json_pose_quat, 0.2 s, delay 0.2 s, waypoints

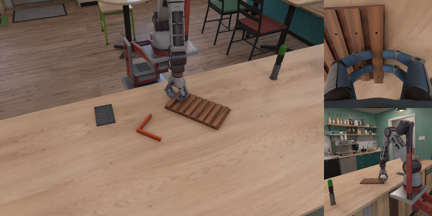R 736 -107 18, 0 0 -100, -82 -57 0, 19, tips 18 -18 130, 18 17 130, -18 17 130, -18 -18 130. Base. Camera 1755 -606 928, -70 28 -66, 38 93 0
{"arm": {"position": [0.736, -0.107, 0.018], "rotation": [0.001, -0.885, 0.465, -0.001], "gripper": 0.019, "thumb": [0.018, -0.018, 0.130], "index": [0.018, 0.017, 0.130], "middle": [-0.018, 0.017, 0.130], "ring": [-0.018, -0.018, 0.130]}, "base": [0.000, 0.000, 0.000]}

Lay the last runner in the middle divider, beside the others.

{"arm": {"position": [0.736, -0.107, 0.014], "gripper": 0.005, "thumb": [0.018, -0.012, 0.127], "index": [0.019, 0.005, 0.123], "middle": [-0.018, 0.004, 0.123], "ring": [-0.017, -0.003, 0.121]}}
